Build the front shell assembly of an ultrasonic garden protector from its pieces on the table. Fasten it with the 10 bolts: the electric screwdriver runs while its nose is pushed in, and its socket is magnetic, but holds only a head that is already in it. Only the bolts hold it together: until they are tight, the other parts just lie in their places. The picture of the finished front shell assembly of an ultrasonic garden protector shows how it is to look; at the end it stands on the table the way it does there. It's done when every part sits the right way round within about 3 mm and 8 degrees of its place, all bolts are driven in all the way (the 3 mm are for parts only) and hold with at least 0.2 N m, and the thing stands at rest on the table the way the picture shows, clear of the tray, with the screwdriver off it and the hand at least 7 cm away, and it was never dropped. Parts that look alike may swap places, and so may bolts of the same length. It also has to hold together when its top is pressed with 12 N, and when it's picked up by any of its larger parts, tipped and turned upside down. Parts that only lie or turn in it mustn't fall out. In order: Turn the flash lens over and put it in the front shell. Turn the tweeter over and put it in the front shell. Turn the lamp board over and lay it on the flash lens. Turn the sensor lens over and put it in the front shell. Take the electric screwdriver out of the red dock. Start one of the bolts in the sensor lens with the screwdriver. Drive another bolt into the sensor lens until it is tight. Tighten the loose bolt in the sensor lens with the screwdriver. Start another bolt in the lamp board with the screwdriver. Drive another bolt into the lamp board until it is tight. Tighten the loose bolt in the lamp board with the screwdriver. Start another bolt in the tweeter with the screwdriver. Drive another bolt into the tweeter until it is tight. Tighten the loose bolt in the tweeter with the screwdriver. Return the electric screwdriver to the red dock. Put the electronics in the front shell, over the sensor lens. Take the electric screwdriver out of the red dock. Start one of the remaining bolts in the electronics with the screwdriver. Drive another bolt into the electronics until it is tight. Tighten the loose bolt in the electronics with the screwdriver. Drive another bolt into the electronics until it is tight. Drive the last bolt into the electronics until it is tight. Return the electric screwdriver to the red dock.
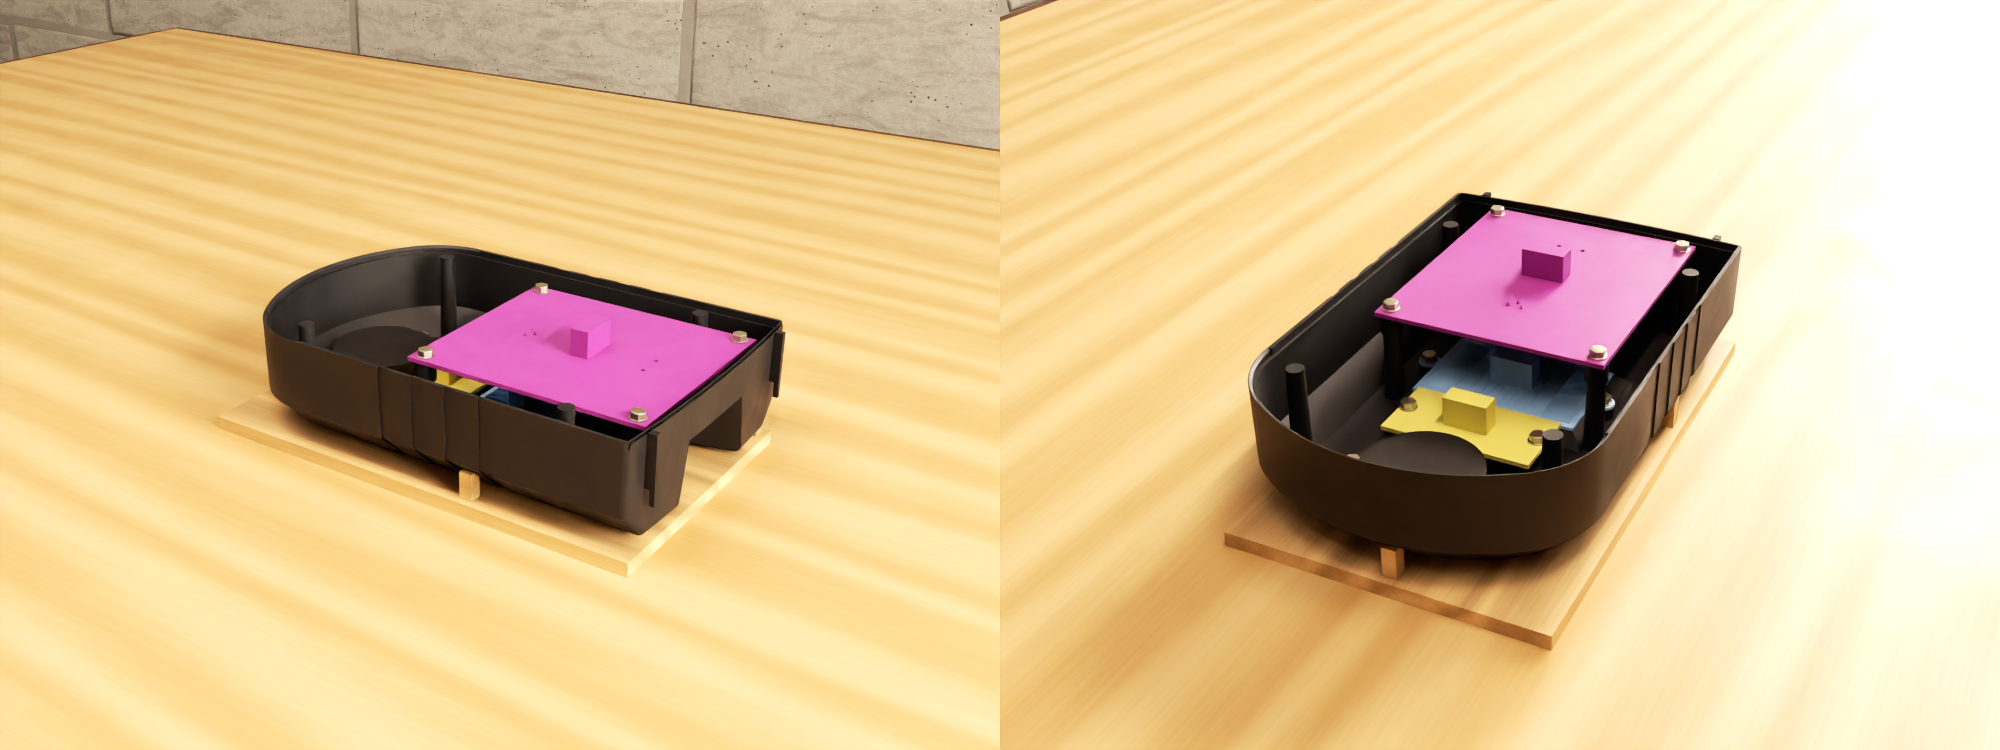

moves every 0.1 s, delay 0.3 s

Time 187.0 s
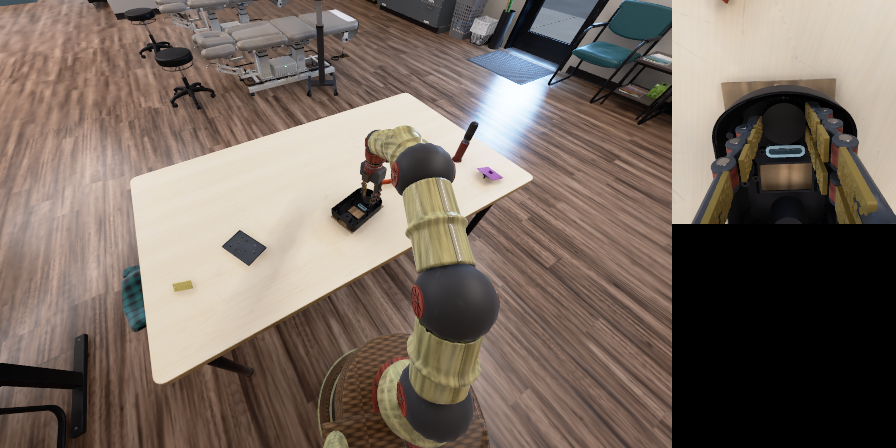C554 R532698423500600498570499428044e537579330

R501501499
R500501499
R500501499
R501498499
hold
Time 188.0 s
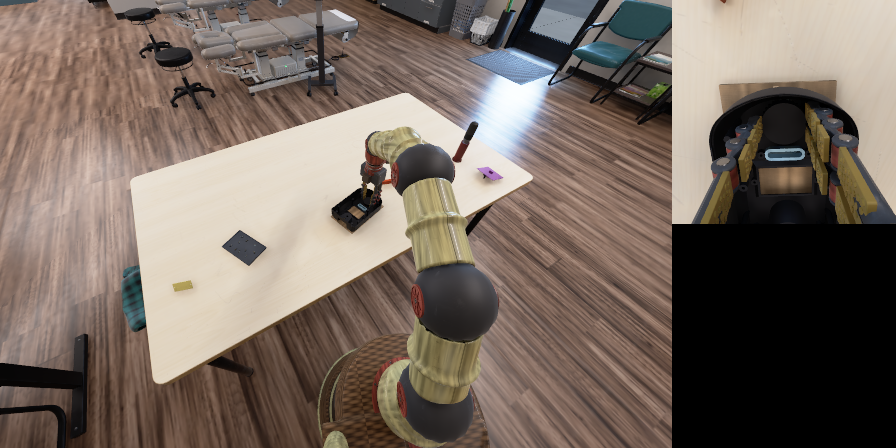C554 R532700423500600498570499428044e537579331

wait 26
R501498499500500500515
R501498499500500500505
hold
hold
hold
R500497499
R500494499
R500487499
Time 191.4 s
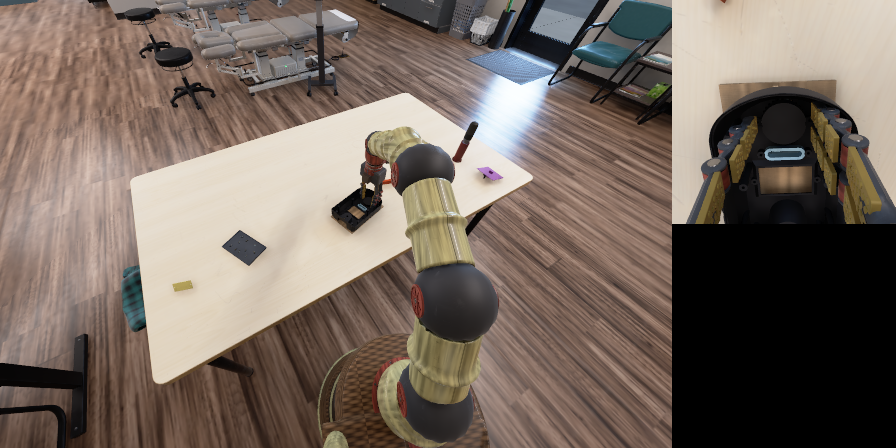C554 R532700423500600498570499429059e537579331

R500481499
R501475499
R501474498
R501478499
R500485499
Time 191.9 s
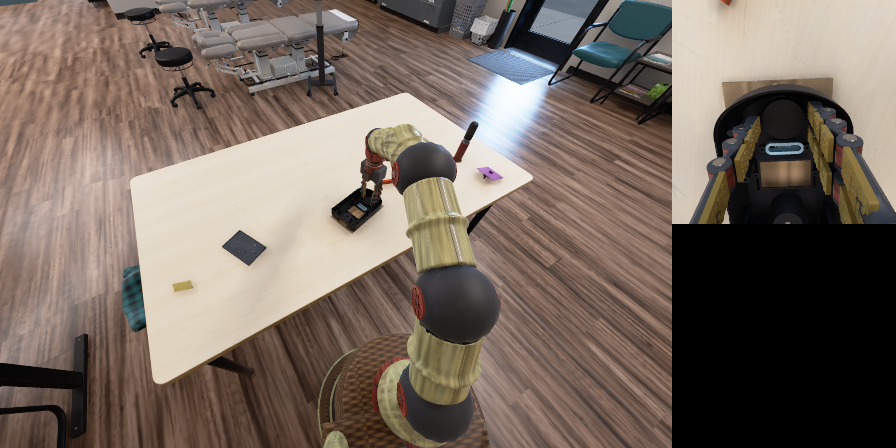C554 R532696423500600498570499428049e537577330

hold
R501497499
hold
hold
hold
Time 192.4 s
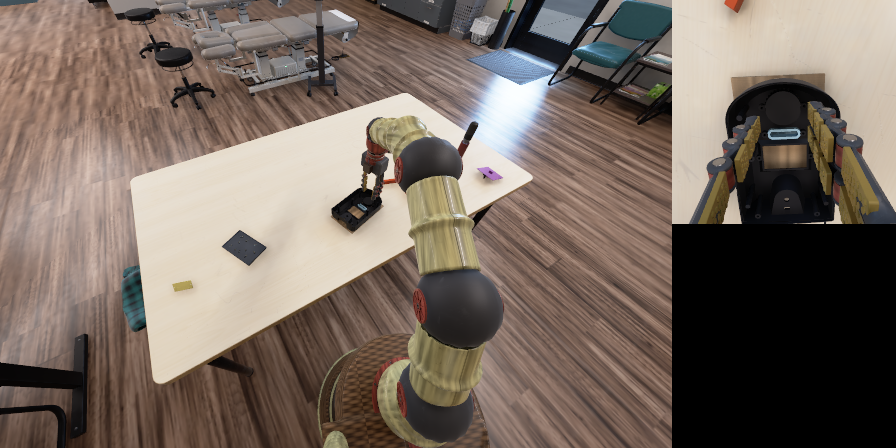C554 R532687423500600498570499428049e537573328

hold
R500498499
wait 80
B499502500
B497510500
B494522500
B490535500
B487545500
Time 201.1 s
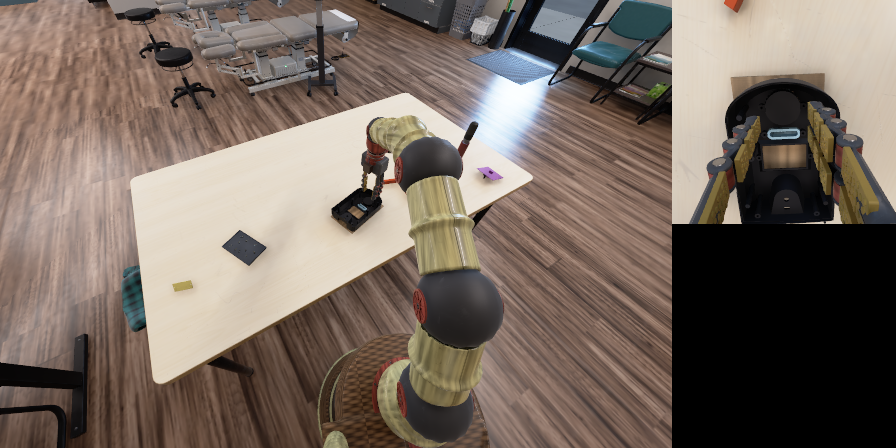C554 R532687423500600498570499428049e537573327

B484553500
B483558500
B483559500
B484556500
B485549500
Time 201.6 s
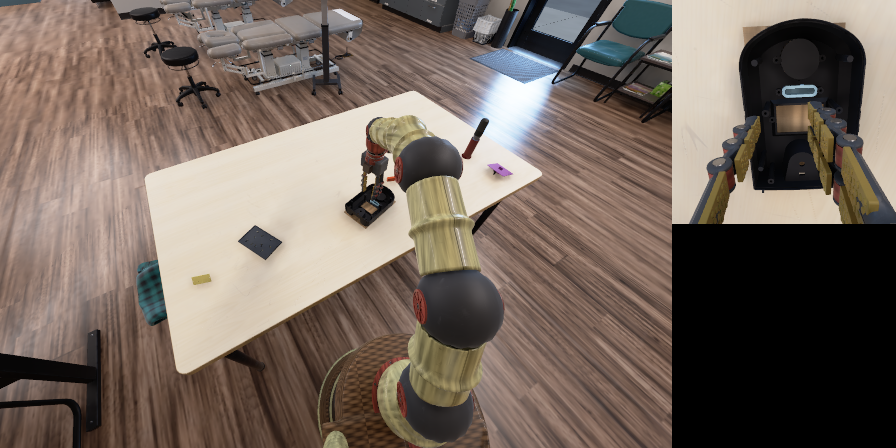C554 R532687423500600498570499429049e536573327

B488540501
B492529501
B496516500
hold
hold
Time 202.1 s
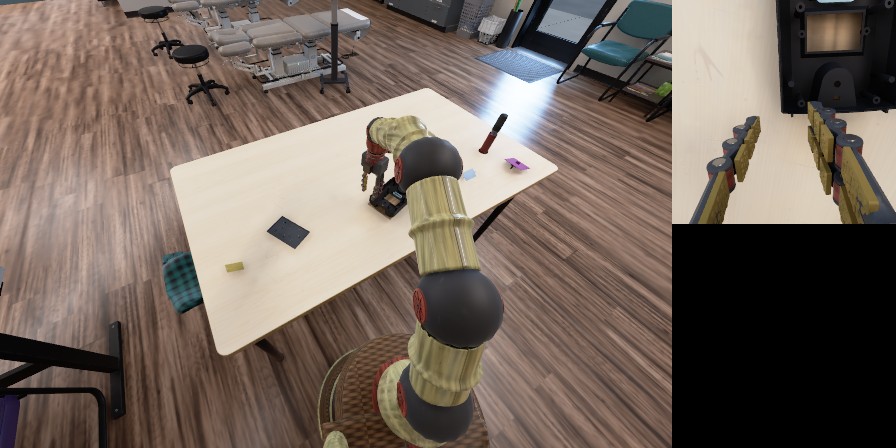C554 R533687423500600498570499428049e538573328

hold
hold
hold
hold
hold
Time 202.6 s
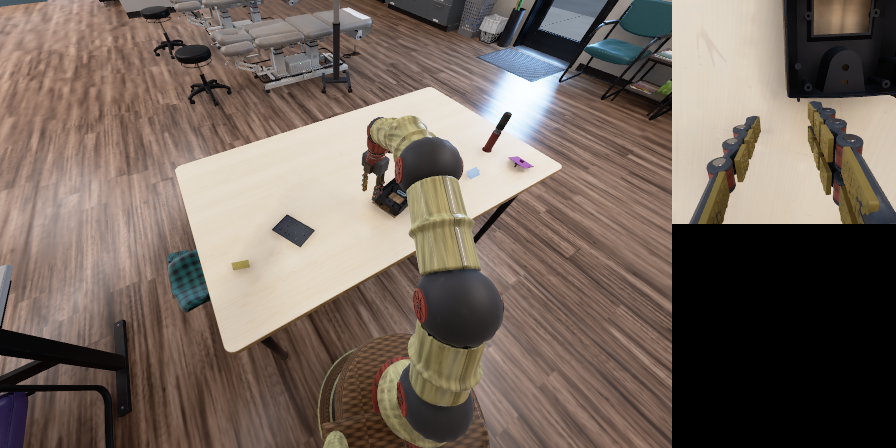C554 R532687423500600498570499428049e537573327

hold
hold
hold
hold
hold
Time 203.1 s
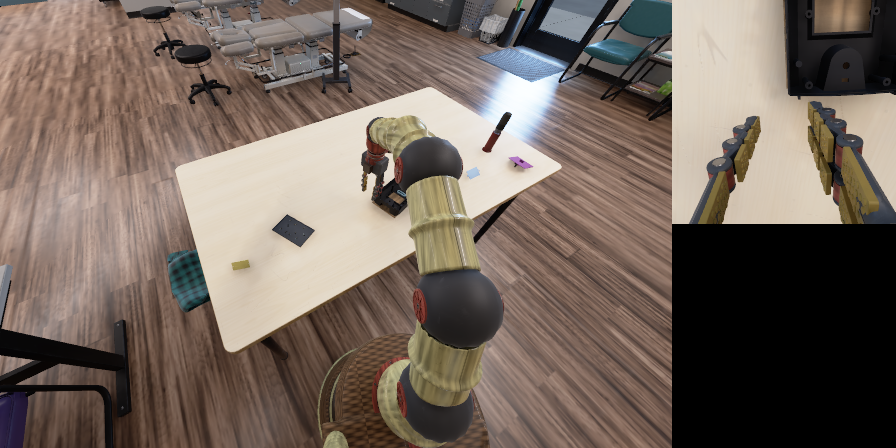C554 R532687423500600498570499428049e537573327

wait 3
R498498498500501500504
R494497495499503500500
R486495491498507499500
R476492486497512499500
R466490481496516498508
R459488477495520498500
R454488475495522497503
